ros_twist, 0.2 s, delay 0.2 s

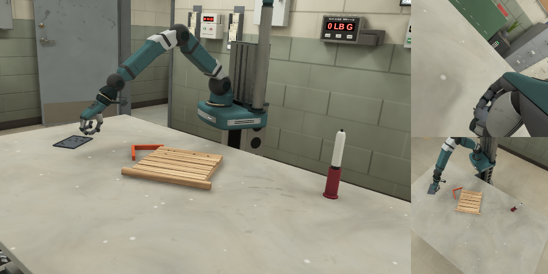R 711 155 56, 3 -6 -100, 95 30 2, 0, tips 18 40 106, 19 54 108, 6 44 67. Base. Camera 905 1599 501, -42 -86 -29, -90 42 6

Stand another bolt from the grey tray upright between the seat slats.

twist: {linear: {x: -0.151, y: 0.152, z: 0.000}, angular: {x: -0.01, y: 0.00, z: 0.29}}
gripper: {position: 0.000}
thumb: {thumb_x: 0.000, thumb_y: 0.000, thumb_z: 0.000}
index: {index_x: 0.000, index_y: 0.000, index_z: 0.000}
middle: {middle_x: 0.000, middle_y: 0.000, middle_z: 0.000}
cmd_vel: {linear: {x: 0.000, y: 0.000}, angular: {z: 0.00}}
